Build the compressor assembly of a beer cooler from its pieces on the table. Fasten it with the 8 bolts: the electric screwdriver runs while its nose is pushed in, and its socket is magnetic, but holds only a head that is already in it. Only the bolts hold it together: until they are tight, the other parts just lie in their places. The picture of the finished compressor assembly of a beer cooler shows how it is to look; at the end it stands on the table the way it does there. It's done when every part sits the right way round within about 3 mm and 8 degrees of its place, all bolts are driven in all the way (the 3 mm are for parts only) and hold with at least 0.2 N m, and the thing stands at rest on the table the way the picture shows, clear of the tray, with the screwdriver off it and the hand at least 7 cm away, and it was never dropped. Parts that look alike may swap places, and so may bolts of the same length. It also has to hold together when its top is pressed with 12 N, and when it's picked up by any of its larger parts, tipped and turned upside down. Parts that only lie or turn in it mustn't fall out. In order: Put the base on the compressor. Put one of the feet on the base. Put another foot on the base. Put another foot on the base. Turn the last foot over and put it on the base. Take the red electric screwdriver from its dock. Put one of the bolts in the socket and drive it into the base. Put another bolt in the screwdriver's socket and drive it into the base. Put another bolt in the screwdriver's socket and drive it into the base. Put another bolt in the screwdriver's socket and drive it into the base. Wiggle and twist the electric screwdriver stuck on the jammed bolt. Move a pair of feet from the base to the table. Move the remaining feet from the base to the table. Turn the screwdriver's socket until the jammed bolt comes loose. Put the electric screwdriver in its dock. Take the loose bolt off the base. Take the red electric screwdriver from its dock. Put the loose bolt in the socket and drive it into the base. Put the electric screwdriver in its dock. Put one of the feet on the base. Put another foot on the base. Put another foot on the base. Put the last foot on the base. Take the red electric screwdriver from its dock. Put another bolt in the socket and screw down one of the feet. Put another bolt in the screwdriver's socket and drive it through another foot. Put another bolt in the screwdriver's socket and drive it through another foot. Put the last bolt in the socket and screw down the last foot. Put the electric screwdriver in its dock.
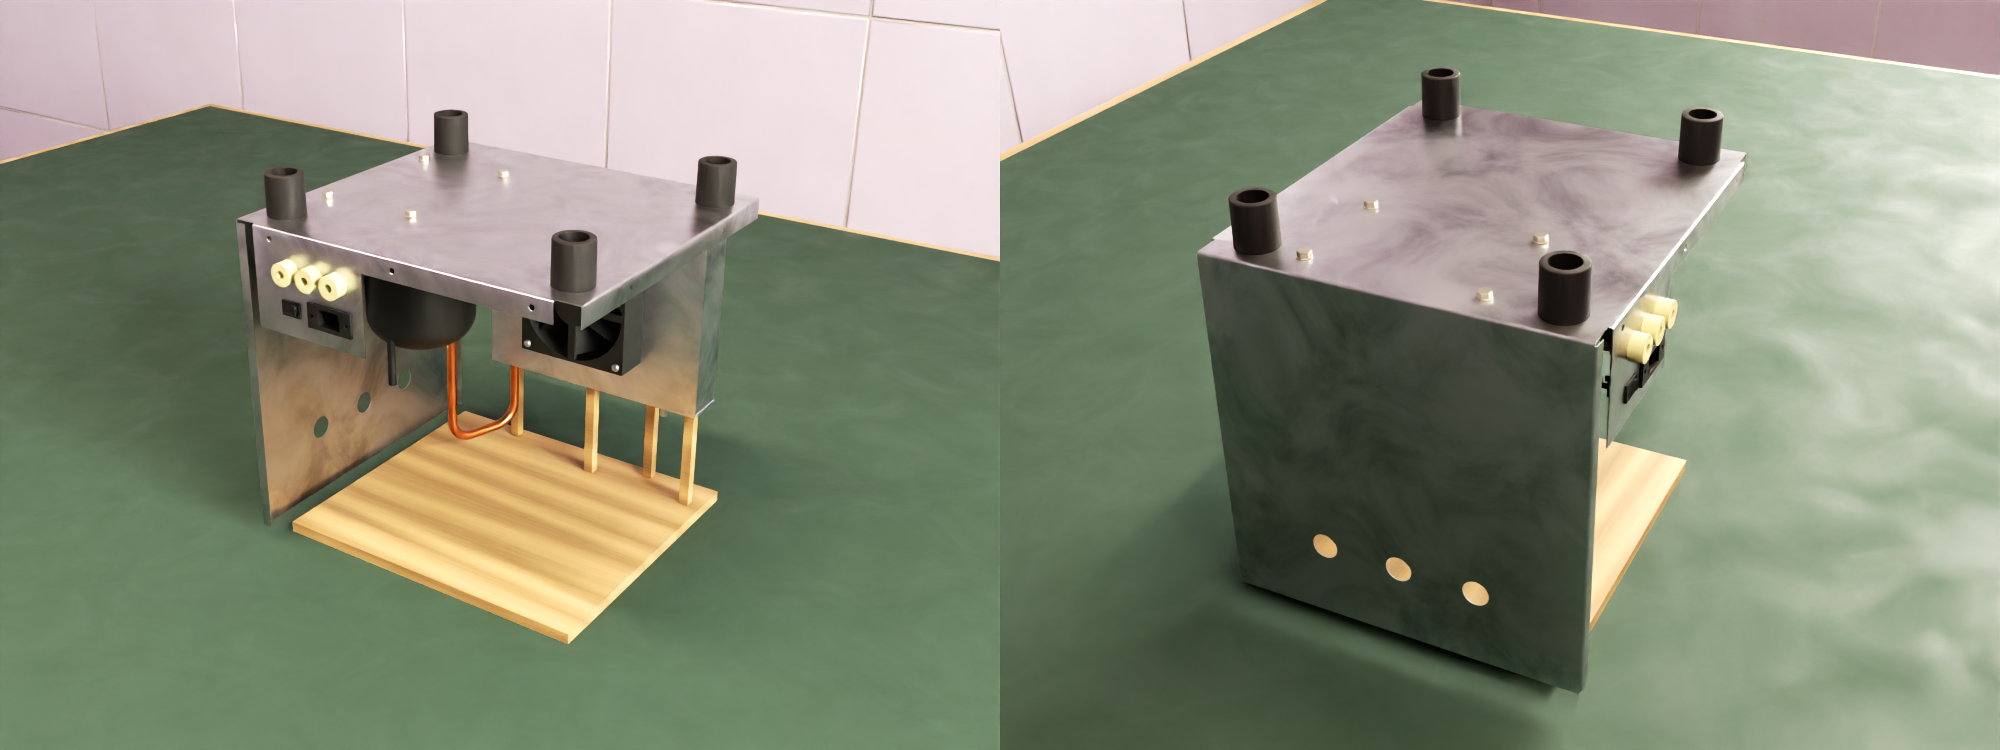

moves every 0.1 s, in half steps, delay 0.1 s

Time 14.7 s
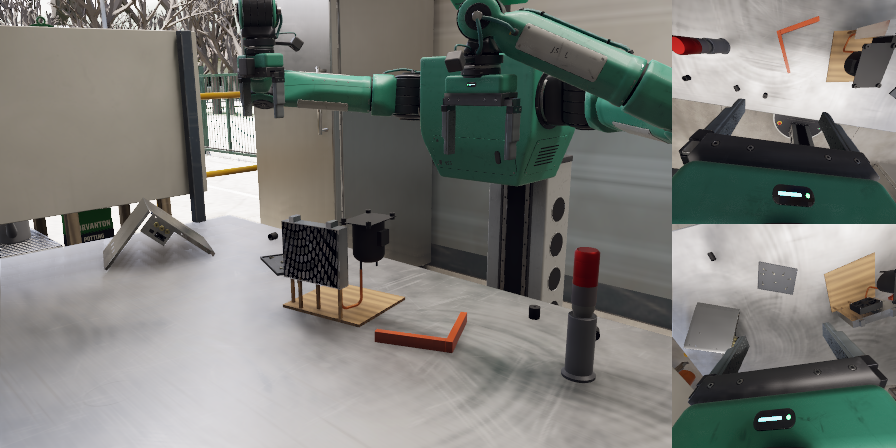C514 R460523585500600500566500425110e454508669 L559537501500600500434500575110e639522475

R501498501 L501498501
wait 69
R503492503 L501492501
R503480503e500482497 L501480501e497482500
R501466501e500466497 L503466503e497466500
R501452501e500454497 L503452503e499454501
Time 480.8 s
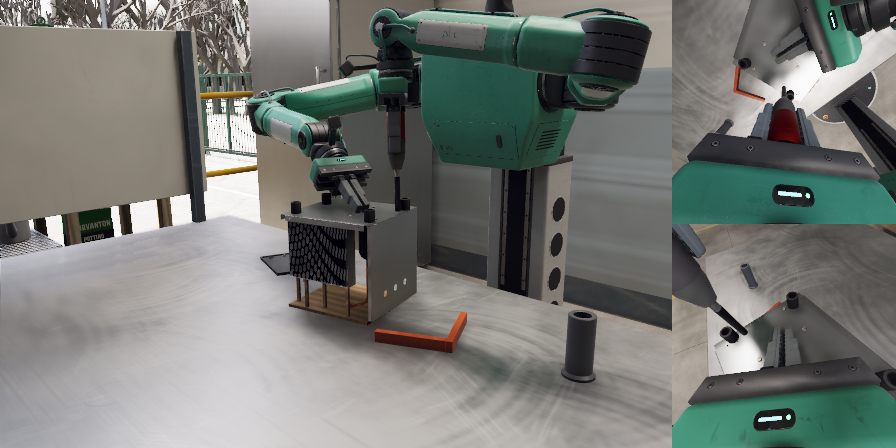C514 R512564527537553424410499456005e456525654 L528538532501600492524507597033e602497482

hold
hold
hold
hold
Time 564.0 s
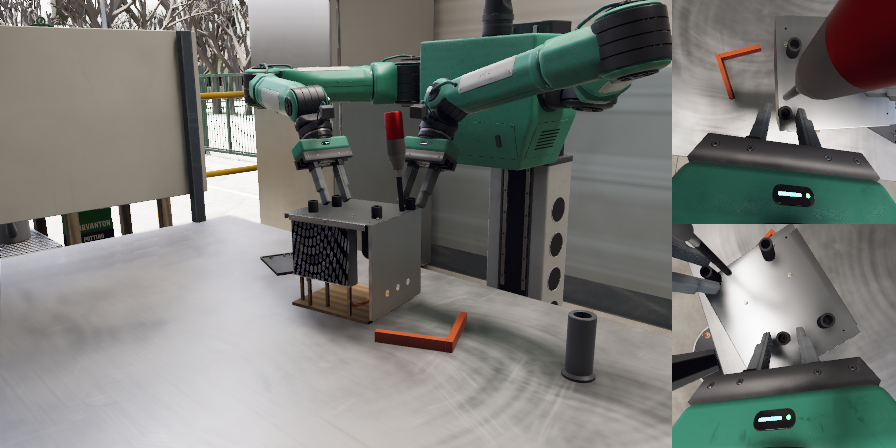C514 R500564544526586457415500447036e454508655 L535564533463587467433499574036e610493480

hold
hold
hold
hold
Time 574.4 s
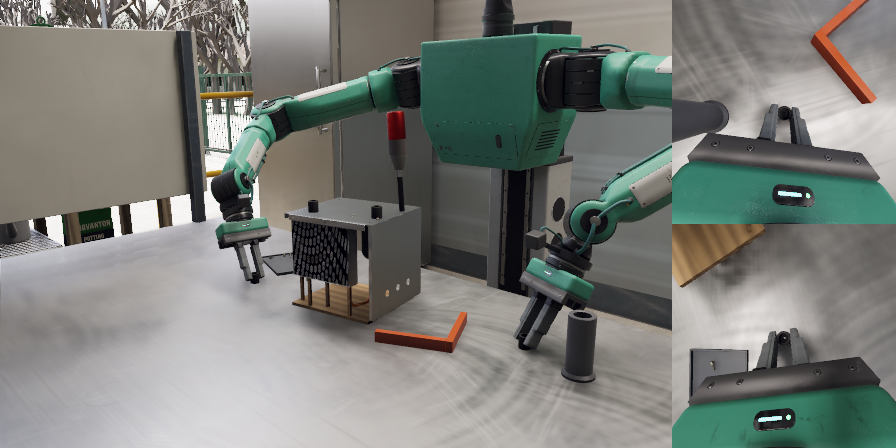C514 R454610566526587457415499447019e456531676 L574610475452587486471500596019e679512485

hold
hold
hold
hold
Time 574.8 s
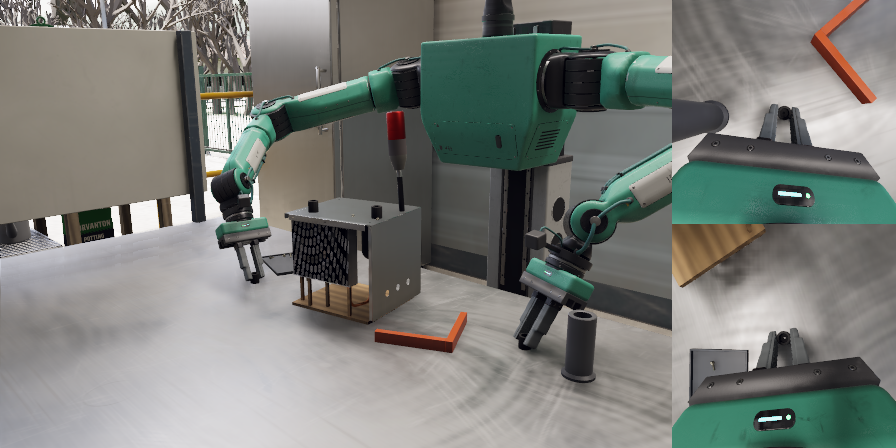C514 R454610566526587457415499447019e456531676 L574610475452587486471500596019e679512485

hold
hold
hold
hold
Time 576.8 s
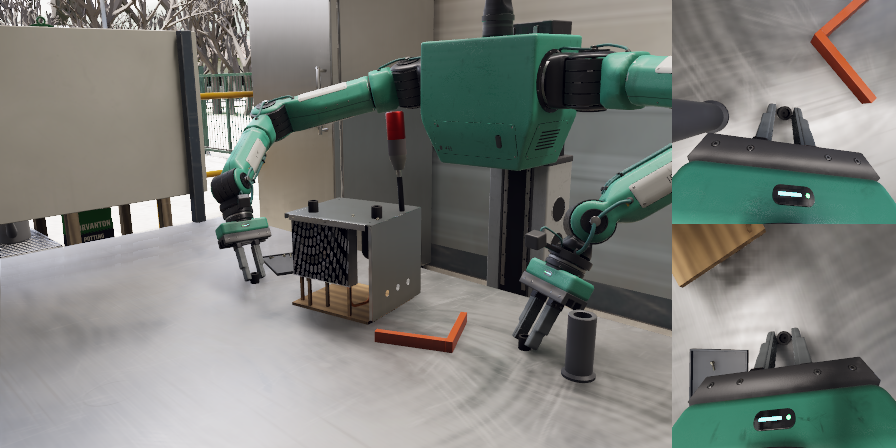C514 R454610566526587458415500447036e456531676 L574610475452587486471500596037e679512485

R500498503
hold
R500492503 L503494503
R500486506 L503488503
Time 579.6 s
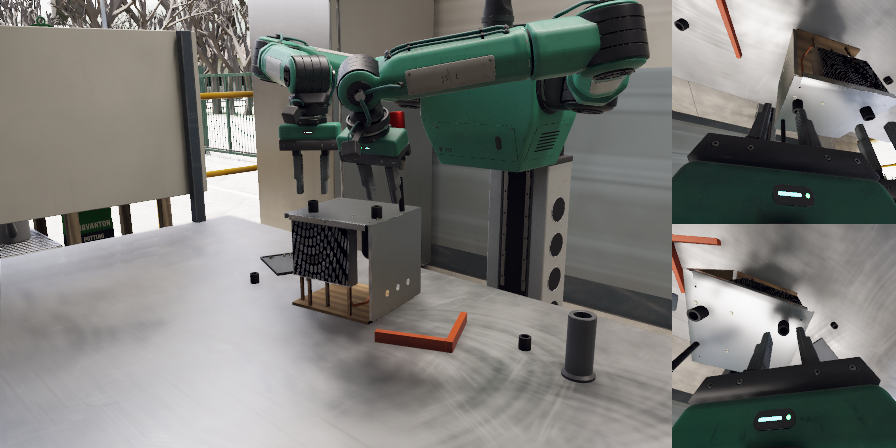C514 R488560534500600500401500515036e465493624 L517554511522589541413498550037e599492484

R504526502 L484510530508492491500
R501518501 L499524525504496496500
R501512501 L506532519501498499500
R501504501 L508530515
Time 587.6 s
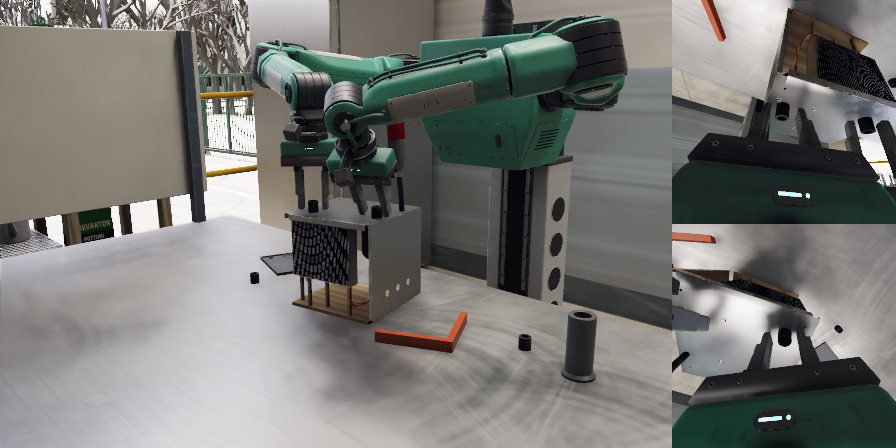C514 R489564534500600500401500514036e465495623 L517564518524587544412500547037e596497484

hold
hold
hold
hold
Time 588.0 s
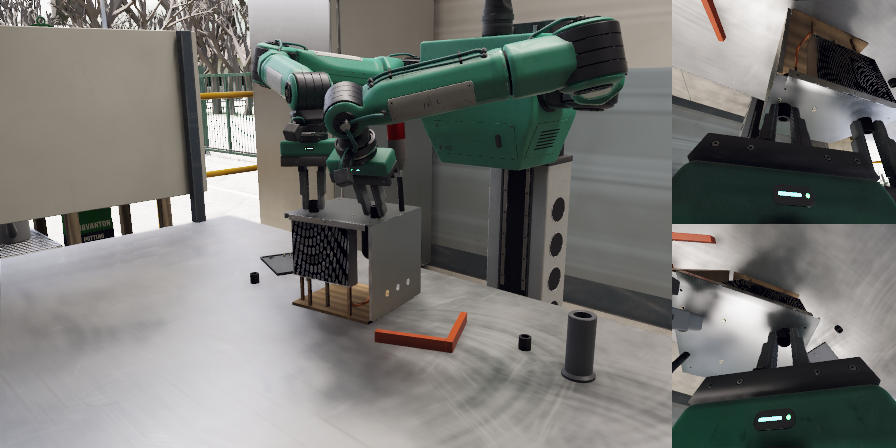C514 R489564534500600500401500514018e465495623 L517564518524587544412500547018e596497484

R500494503 L503494500
R501488501 L500488497
R503480503 L499480496e491488505
R503474503 L497474494
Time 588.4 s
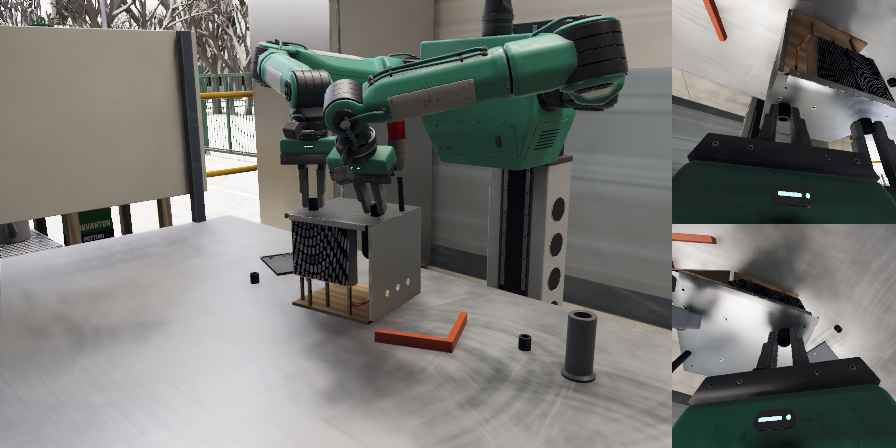C514 R489562534500600500401500514018e465494623 L517562517524587544412500547018e596496485

R500472506 L498472491
R492472509 L502474485
R478478514 L513482470
R463486522 L524490455
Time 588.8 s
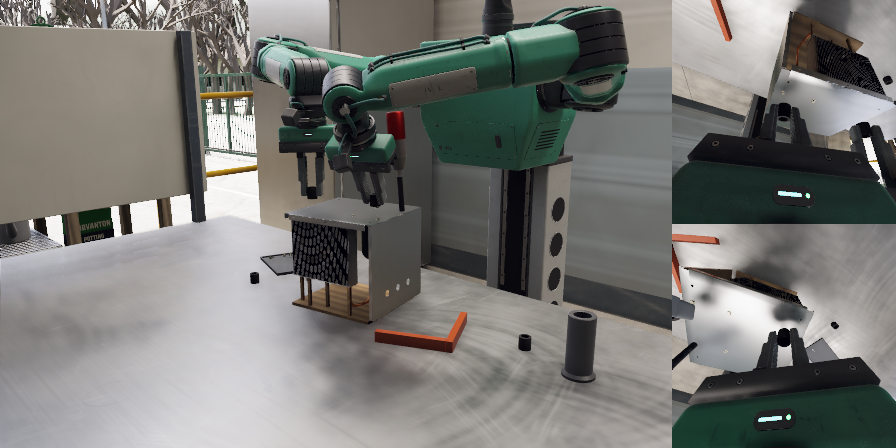C514 R486557535500600500401500514018e465491626 L518557512524587544412500547018e597494484

R451498533 L535498440
R440508541 L542506427e532506488
R431522543 L545518425
R430536541 L545532425
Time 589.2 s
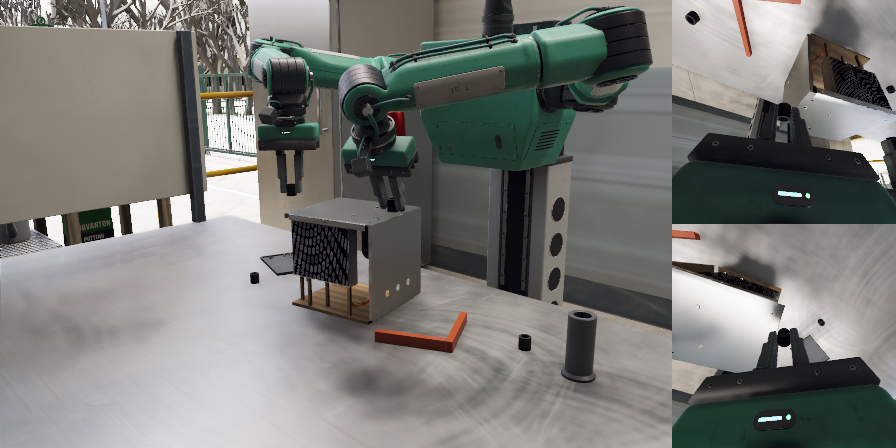C514 R474559543500600500401500514018e460493635 L526558498523586544412500547018e605495481

R433550539 L547546423
R437558538 L547556426e522528491
R437562538 L545560427
R436566539 L544560429
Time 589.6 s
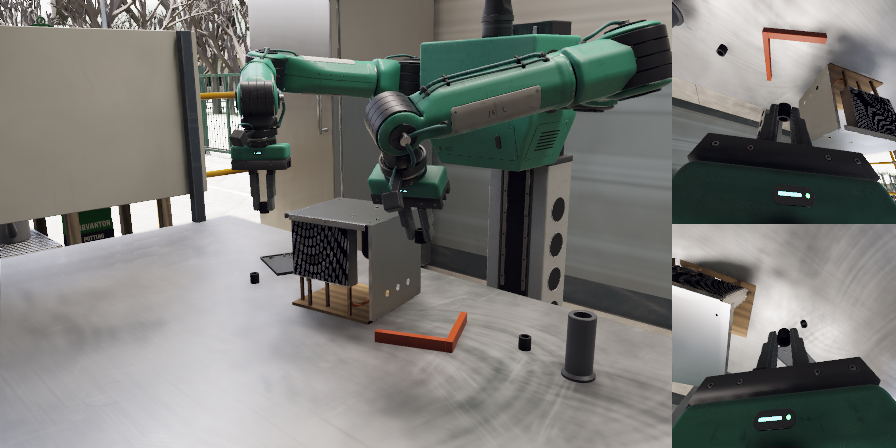C514 R459571551500600500401500514018e457500643 L536570481523586545412500547018e611501479

R437566538 L542562430
R437566540 L542564430e499534499
R437566540 L542564430
R439566536 L538562434
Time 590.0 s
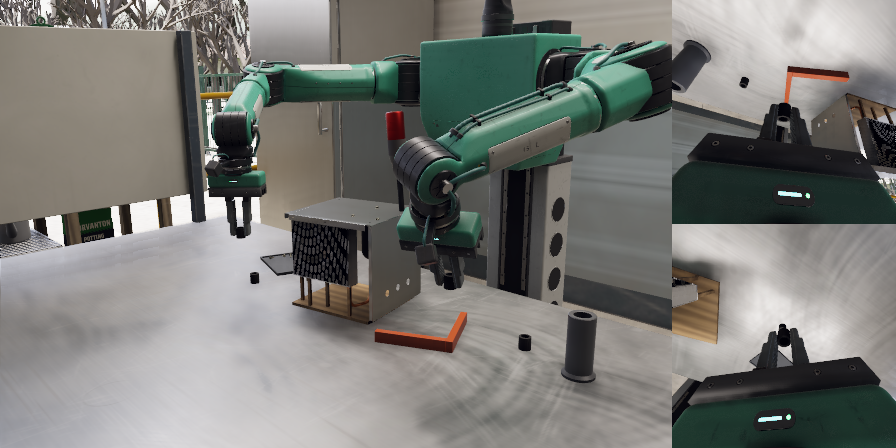C514 R445586559500600500401500514018e455507649 L545584465524586545412500547018e613508478

R450566531 L534564442
R462562523 L528562453
R475558517 L519560467
R485554511 L513556478e468536512
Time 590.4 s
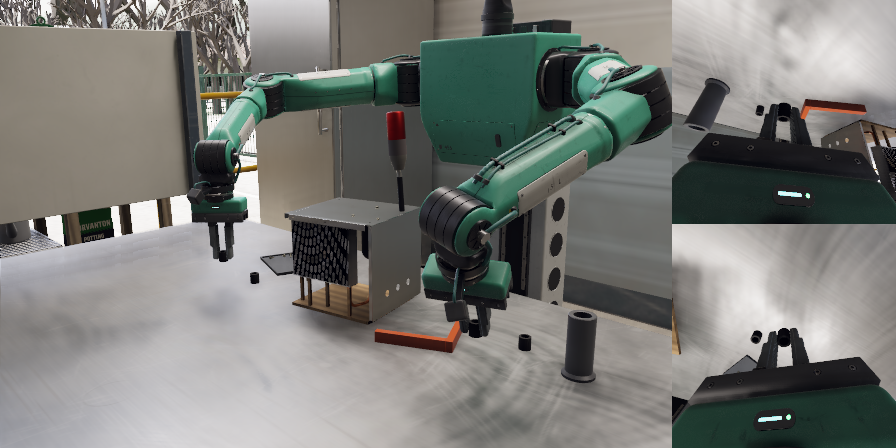C514 R436600564500600500401500514018e455515651 L551598454523586545412500547018e611518479

R494548505e505524485 L506550492
R500538503 L503540500
R503526500 L501530504
R504518502 L503520503
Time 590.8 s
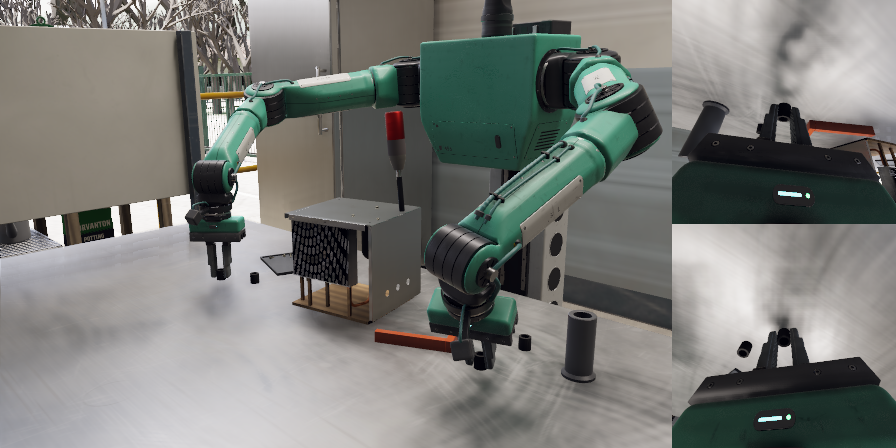C514 R435609564500600500401500514018e456519649 L551608453524587544412500547018e607523481

R501508501 L503512503
R501504501 L501506504
R503502500 L500502503
hold
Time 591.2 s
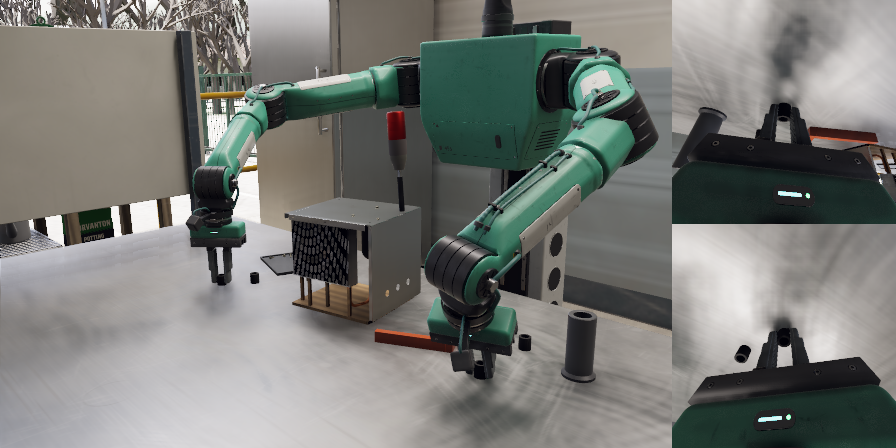C514 R435611564500600500401500514018e456520648 L551610453524587544412500547018e606524481

hold
hold
hold
hold
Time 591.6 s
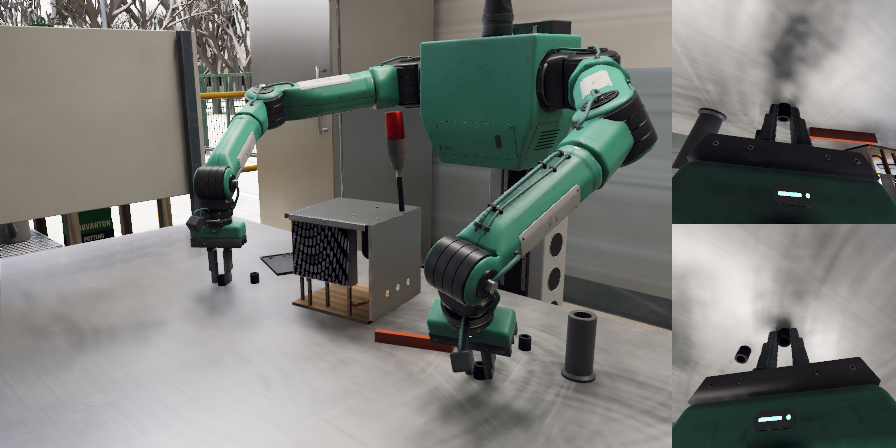C514 R435611564500600500401500514018e456520648 L551610453524587544412500547018e606525481

hold
hold
hold
hold
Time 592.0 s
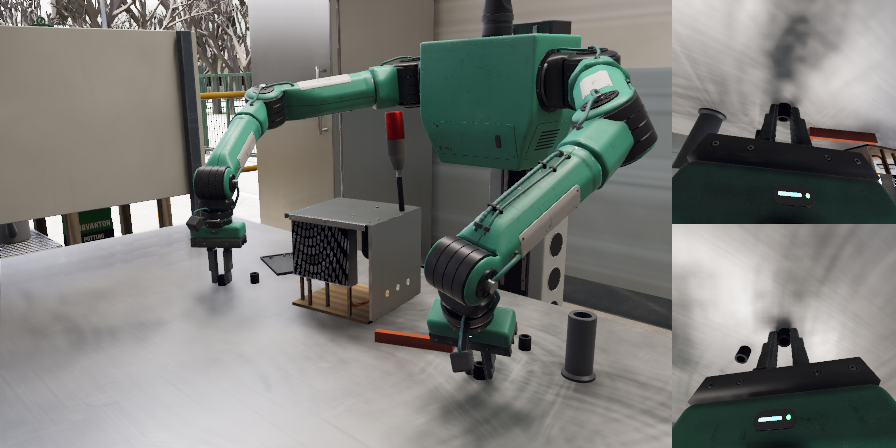C514 R436611564500600500401500514018e456520648 L551610453524587544412500547018e606525481

hold
hold
hold
hold
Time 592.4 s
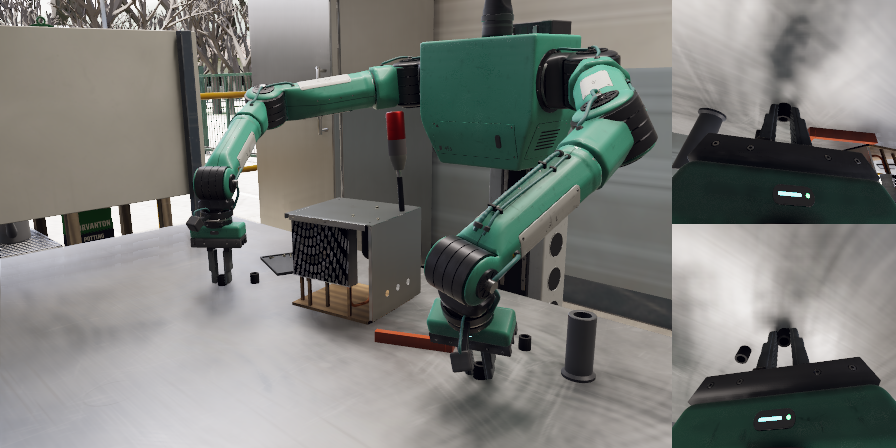C514 R436611564500600500401500514018e456520648 L551610453524587544412500547018e606525481

hold
hold
hold
hold
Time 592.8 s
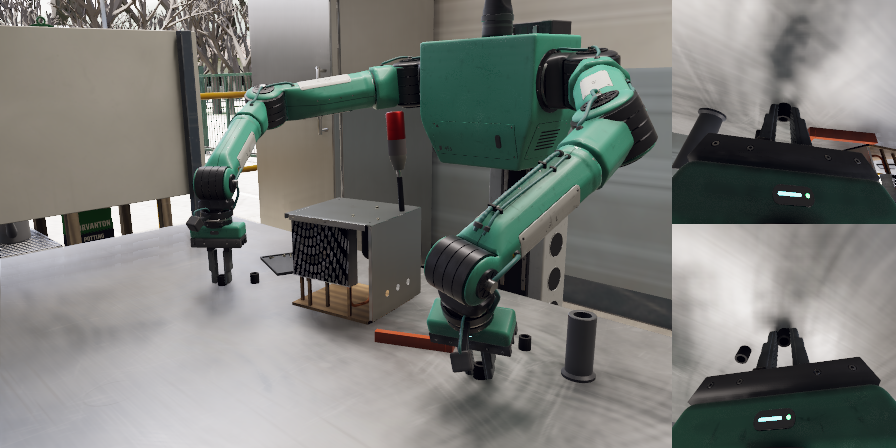C514 R436611564500600500401500514018e456520648 L551610453524587544412500547018e606525481

hold
hold
hold
hold
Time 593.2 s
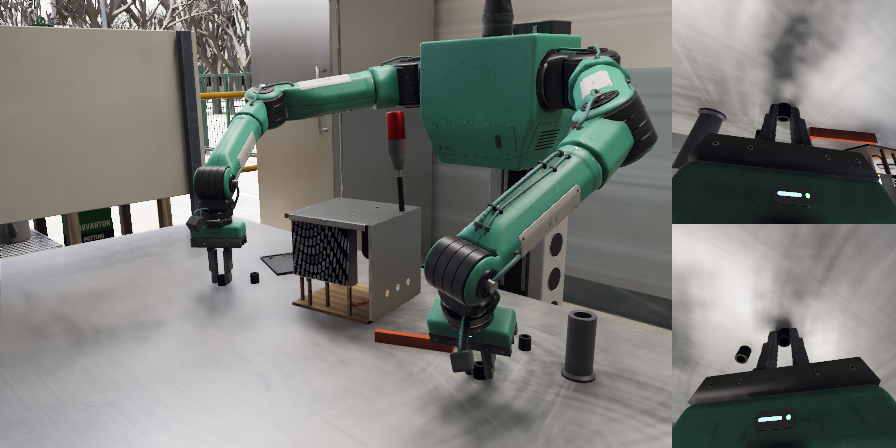C514 R436611564500600500401500514018e456520648 L551610453524587544412500547018e606525481

hold
hold
hold
hold
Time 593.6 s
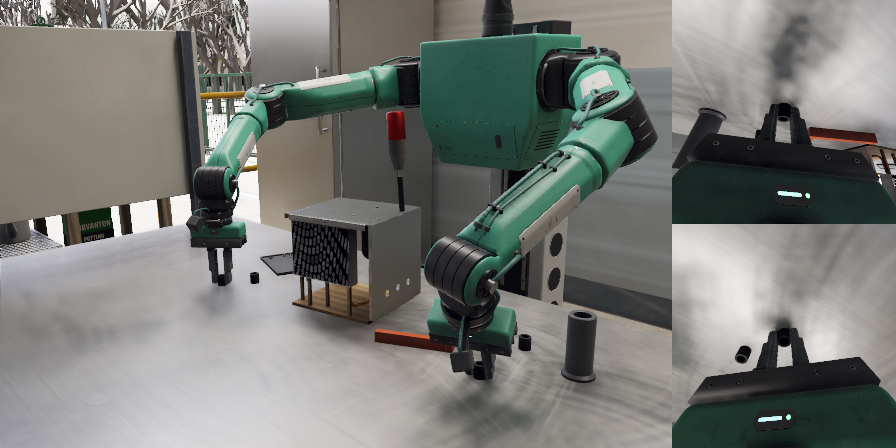C514 R436611564500600500401500514018e456520648 L551610453524587544412500547018e606525481

hold
hold
hold
hold
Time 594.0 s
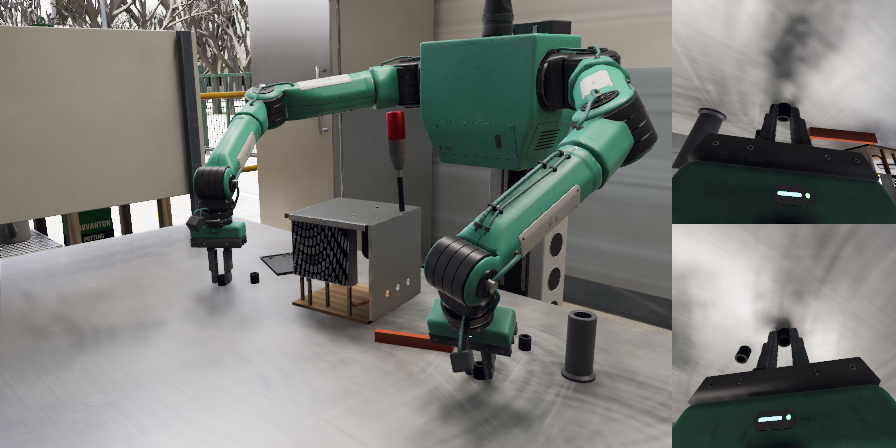C514 R436611564500600500401500514018e456520648 L551610453524587544412500547018e606525481

hold
hold
hold
hold
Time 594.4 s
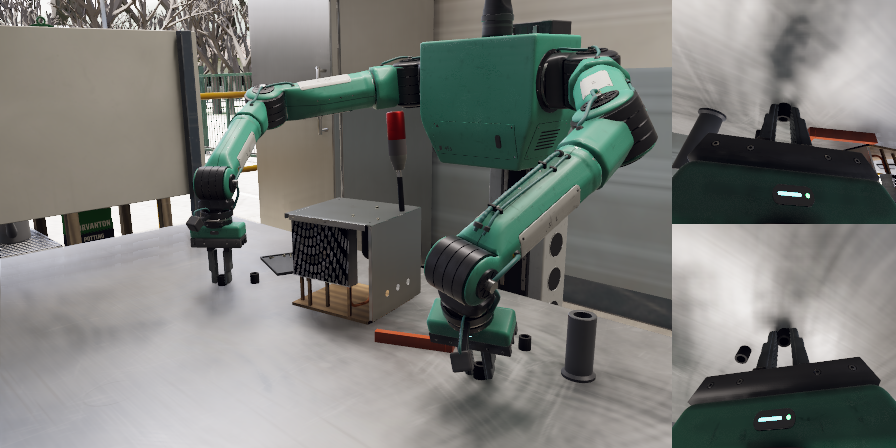C514 R436611564500600500401500514018e456520648 L551610453524587544412500547018e606525481

hold
hold
hold
hold
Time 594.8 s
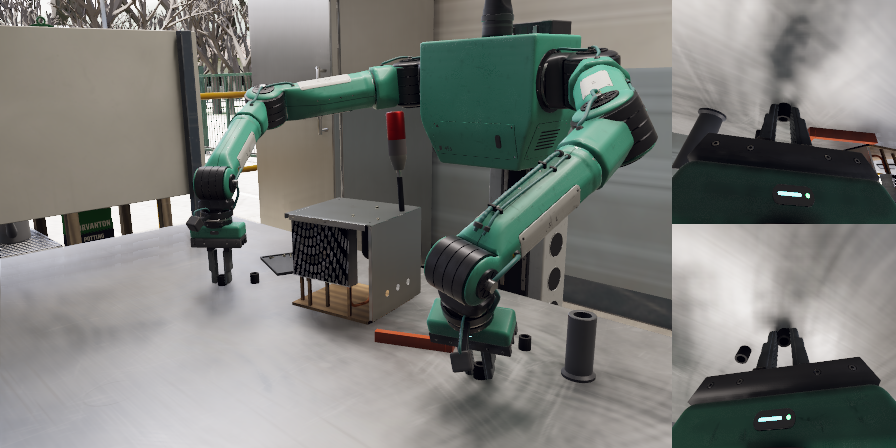C514 R436611564500600500401500514018e456520648 L551610453524587544412500547018e606525481

hold
hold
hold
hold
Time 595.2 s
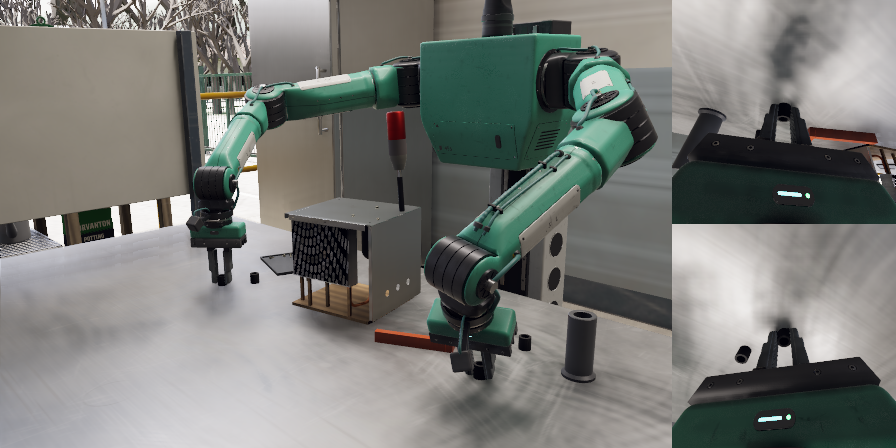C514 R436611564500600500401500514018e456520648 L551610453524587544412500547018e606525481

hold
hold
hold
hold
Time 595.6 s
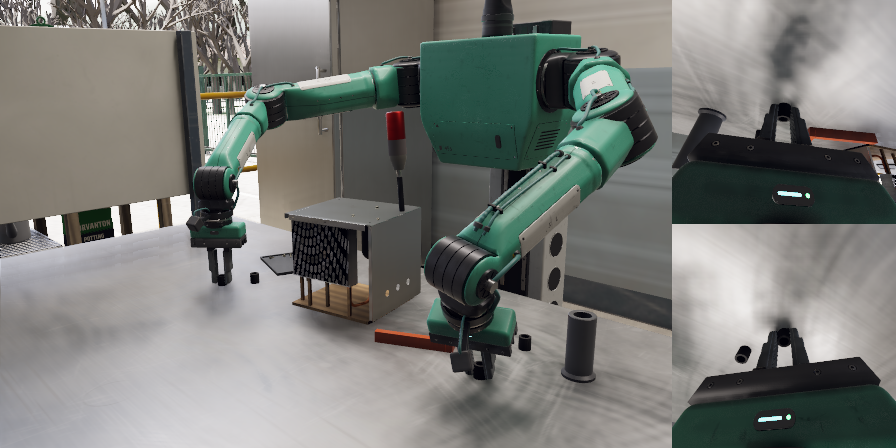C514 R436611564500600500401500514018e456520648 L551610453524587544412500547018e606525481

hold
hold
hold
hold
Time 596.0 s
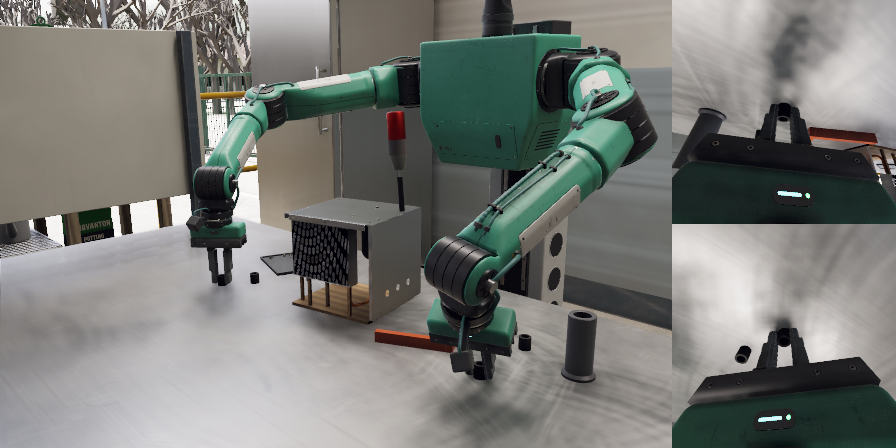C514 R436611564500600500401500514018e456520648 L551610453524587544412500547018e606525481

hold
hold
hold
hold
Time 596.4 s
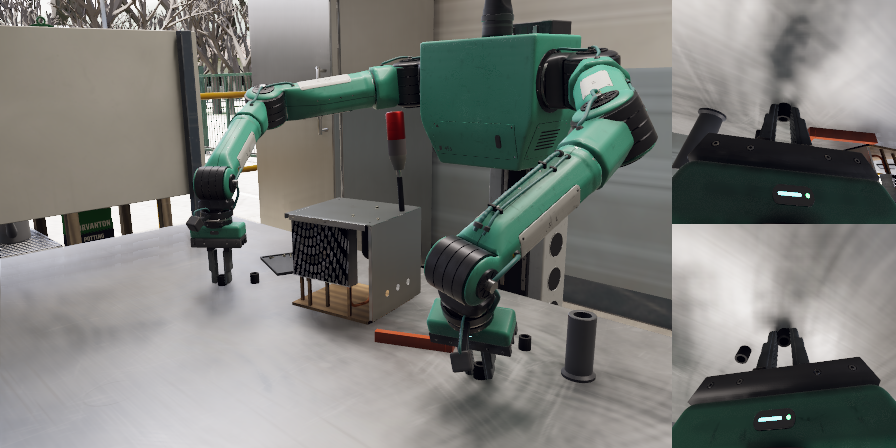C514 R436611564500600500401500514018e456520648 L551610453524587544412500547018e606525481

hold
hold
hold
hold
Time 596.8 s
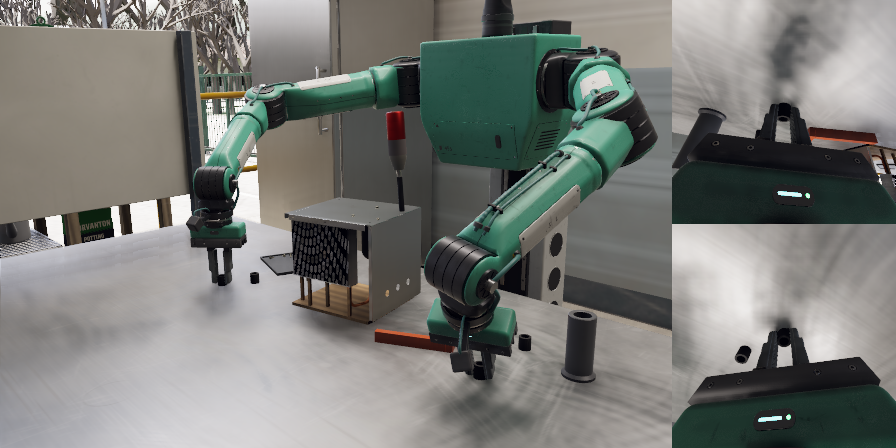C514 R436611564500600500401500514018e456520648 L551610453524587544412500547018e606525481

hold
hold
hold
hold
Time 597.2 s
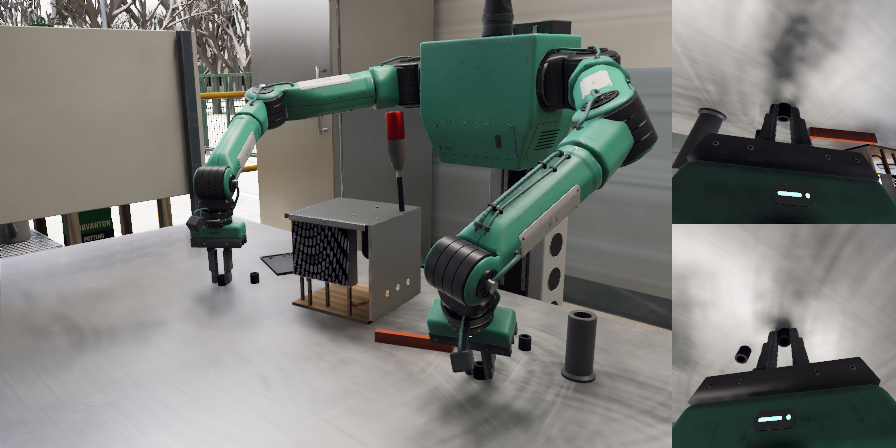C514 R436611564500600500401500514018e456520648 L551610453524587544412500547018e606525481

hold
hold
hold
hold
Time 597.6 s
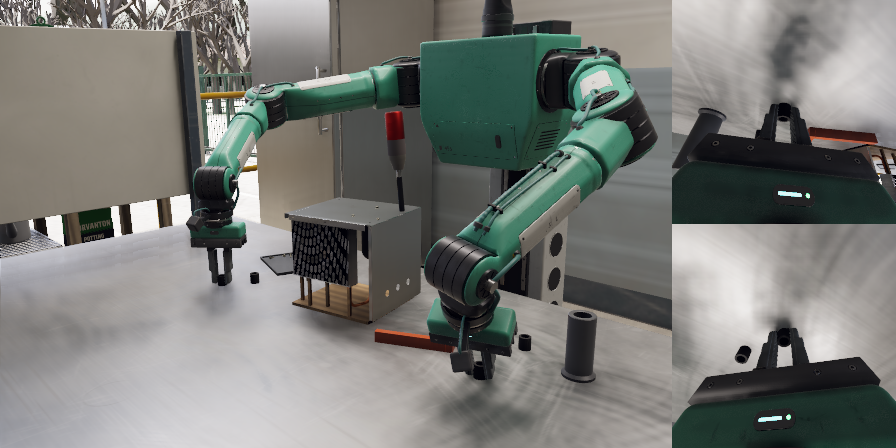C514 R436611564500600500401500514018e456520648 L551610453524587544412500547018e606525481

hold
hold
hold
hold
